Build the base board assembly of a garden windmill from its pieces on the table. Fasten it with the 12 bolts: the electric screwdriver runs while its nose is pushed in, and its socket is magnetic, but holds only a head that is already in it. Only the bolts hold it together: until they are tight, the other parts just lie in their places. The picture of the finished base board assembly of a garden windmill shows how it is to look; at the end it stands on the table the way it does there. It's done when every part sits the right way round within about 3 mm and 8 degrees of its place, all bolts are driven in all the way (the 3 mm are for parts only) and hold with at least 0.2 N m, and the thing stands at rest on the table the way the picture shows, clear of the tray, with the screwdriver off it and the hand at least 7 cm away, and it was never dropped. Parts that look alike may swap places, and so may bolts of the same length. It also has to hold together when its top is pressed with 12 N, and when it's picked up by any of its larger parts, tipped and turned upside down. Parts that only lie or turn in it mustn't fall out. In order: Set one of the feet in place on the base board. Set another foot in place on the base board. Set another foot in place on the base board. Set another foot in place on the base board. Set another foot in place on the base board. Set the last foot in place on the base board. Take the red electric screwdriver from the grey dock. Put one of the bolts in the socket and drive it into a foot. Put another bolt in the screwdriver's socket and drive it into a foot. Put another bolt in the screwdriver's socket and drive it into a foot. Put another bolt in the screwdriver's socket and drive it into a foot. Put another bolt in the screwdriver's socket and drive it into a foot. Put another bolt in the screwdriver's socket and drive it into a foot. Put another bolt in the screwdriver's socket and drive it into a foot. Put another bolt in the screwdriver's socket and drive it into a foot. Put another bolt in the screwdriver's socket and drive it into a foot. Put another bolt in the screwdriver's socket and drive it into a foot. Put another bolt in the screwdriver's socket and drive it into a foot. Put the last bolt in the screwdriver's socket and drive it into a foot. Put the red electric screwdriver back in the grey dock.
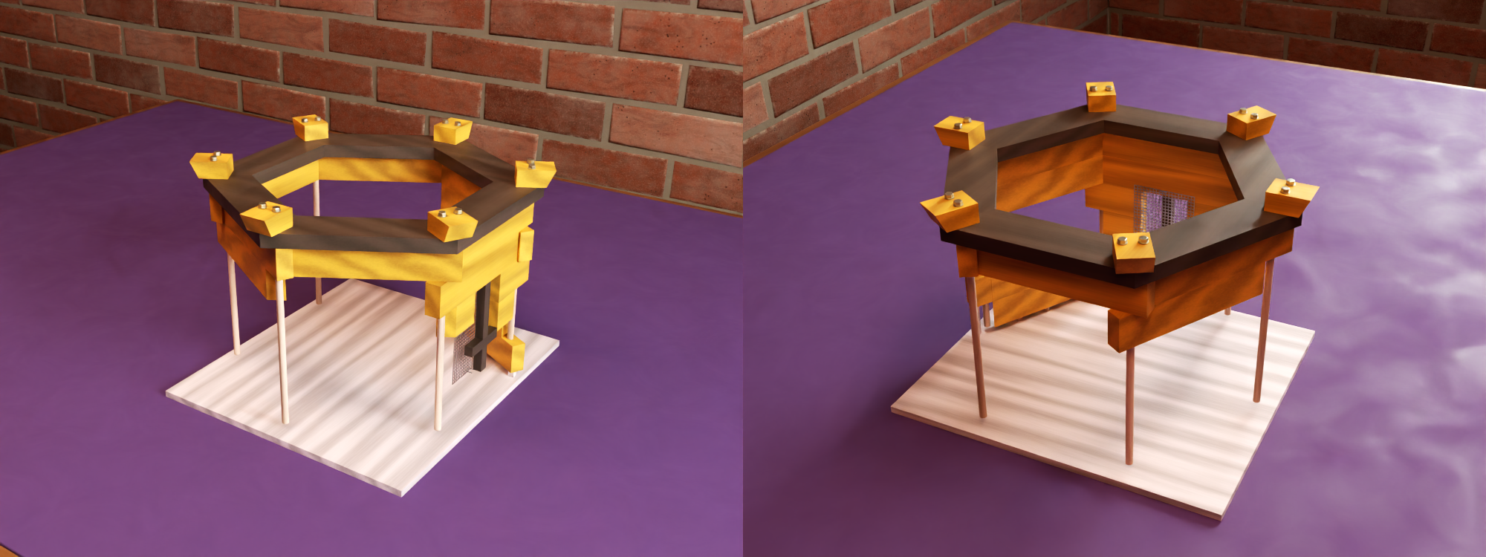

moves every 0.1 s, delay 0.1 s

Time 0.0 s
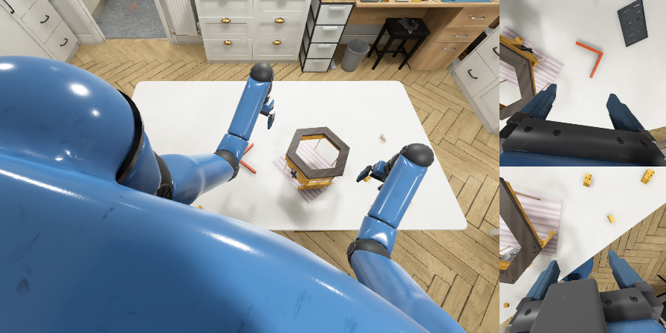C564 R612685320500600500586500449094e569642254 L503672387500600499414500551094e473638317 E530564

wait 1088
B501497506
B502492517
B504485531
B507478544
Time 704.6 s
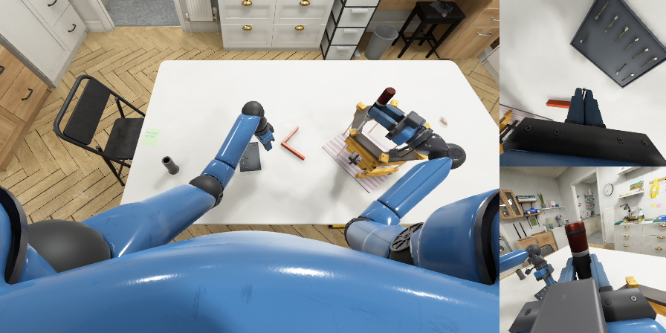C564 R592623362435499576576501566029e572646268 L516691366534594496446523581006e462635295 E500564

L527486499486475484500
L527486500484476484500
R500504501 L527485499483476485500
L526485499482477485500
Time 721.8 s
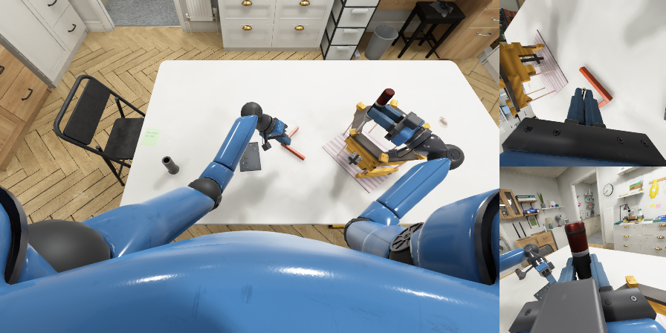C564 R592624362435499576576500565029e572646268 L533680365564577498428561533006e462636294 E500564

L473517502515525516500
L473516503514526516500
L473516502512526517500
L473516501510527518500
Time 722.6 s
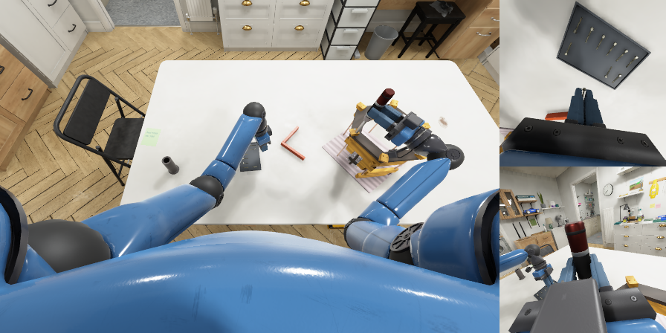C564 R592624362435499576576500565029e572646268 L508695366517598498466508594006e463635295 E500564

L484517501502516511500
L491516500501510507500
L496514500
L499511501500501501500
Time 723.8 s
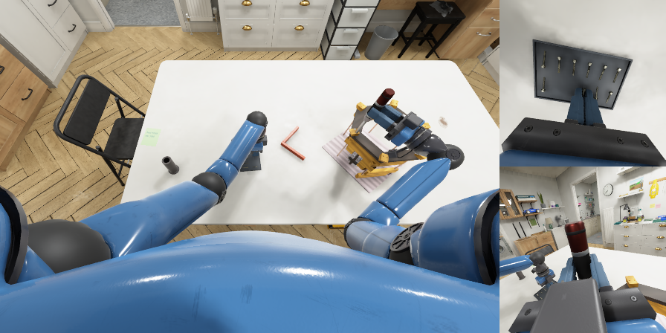C564 R592624362435499576576500565029e572646268 L500706367500600499491501600006e465633297 E500564

hold
hold
hold
hold
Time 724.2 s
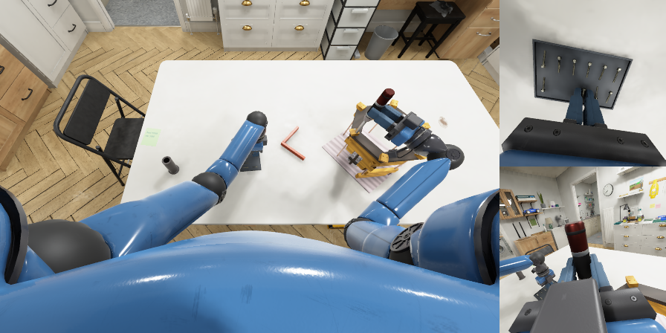C564 R592624362435499576576500565029e572646268 L500706367500600499491501600009e465633297 E500564

hold
hold
hold
hold
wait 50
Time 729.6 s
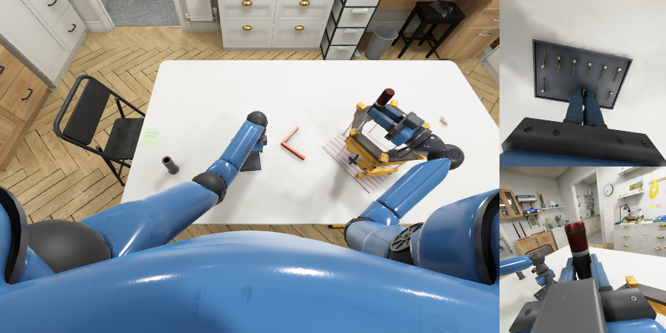C564 R592624362435499576576500565029e572646268 L500706367500600499491501600009e465633297 E500564

hold
hold
hold
hold
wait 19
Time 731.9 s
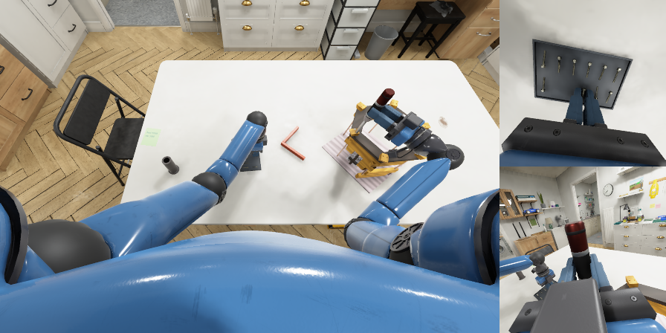C564 R592624362435499576576500565029e572646268 L500706367500600499491501600009e465633297 E500564

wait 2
R501503501499499499500 L502500500
R500502501499497499500 L503500500500500500503
R500501501500496499500 L502500501500500500503
R500500501500497499500 L501501501500500500503
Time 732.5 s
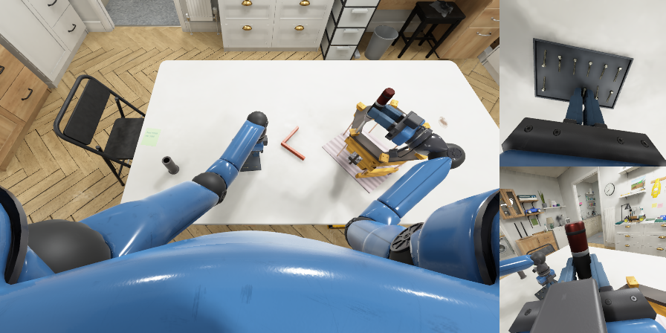C564 R592623362433499574574501567029e573646269 L501706366500600499491501600009e465633297 E500564

R500498501 L501500501500500500503
R500495500 L501500500500500500496
R500490499
R500486499 L500500500
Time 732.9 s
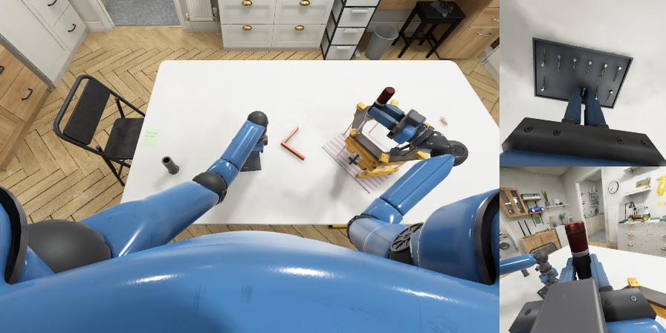C564 R592623362431500573573500569029e574645269 L501706366500600499491501600012e465633297 E500564

R500489499
R499493500500499501500
R495494502
R489492503500498500500
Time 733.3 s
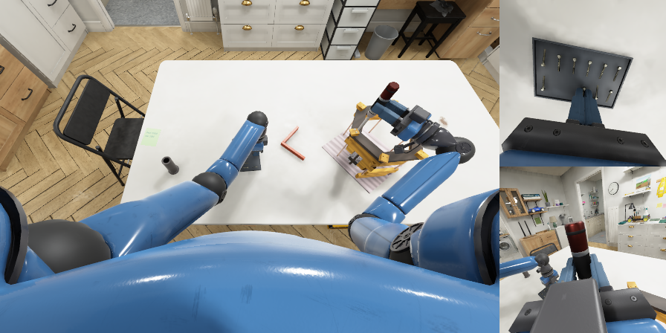C564 R591618362431500572572500569029e575645270 L501706366500600499491501600004e465633296 E500564

R480489504501496500500
R473488505501495500500
R469490507500495500500 L499500500
R468492508500495500500 L498500499
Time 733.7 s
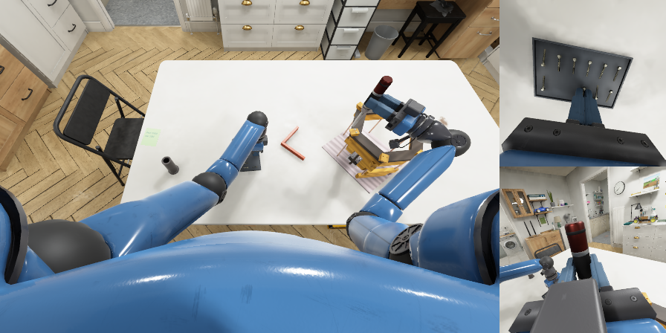C564 R583614364427499569569500573029e573645272 L501706366500600499491501600004e465633296 E500564

R474496506500496500500
R483499502500497500500 L499500499500500500495
R492501500
R497502500
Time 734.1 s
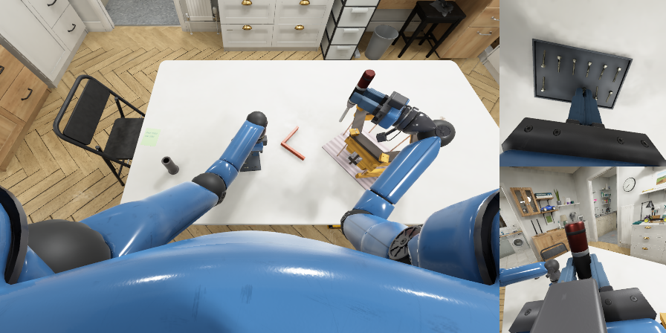C564 R572612366423500564564500577029e570645273 L500706366500600499491501600004e465634296 E500564

L500500500
hold
hold
hold
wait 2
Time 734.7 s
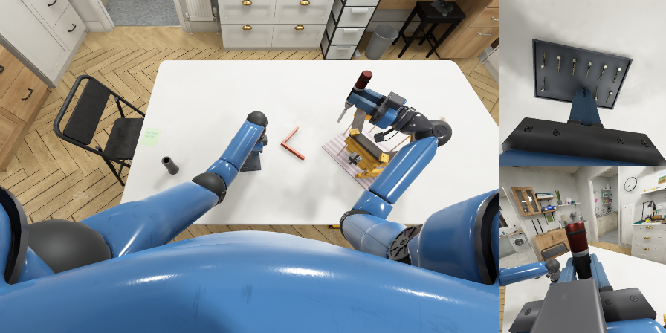C564 R571613366423500564564500577029e570645273 L500706366500600499491501600002e465633296 E500564

L500498499
L500495499
L501490500500499499500
L503485500500497498500
L508482500499492495500
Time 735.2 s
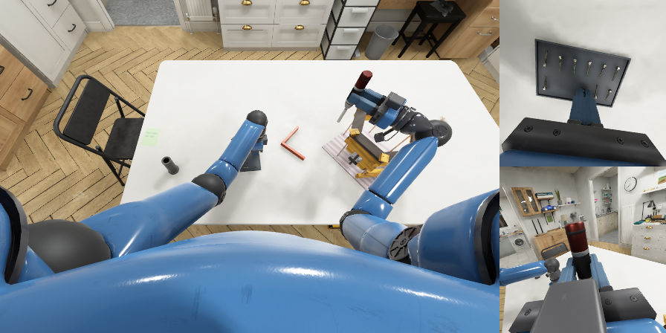C564 R571613366423500564564500577029e569645273 L500705366500600499491501600002e464634295 E500564

L514482499498487492500
L521483499496482488500
L526485499495477484500
L528485499494474483500
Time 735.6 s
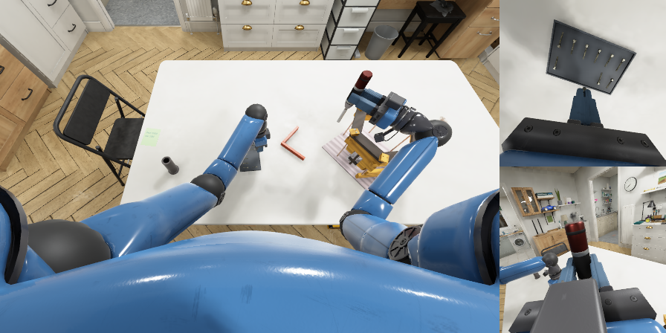C564 R571613366423500564564500577029e569645273 L506696366512599498472506596002e464634296 E500564

L528486498492474483500
L527485498490474483500
L527485498488474483500
L527485498486475483500
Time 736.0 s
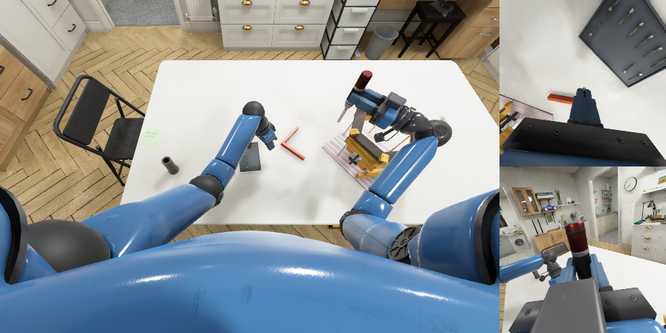C564 R571613366423500564564500577029e569645273 L517691366535594497445524580002e462635295 E500564

L527485499485476484500
L526485499483476485500
L526485498482477485500
L525485498481477485500
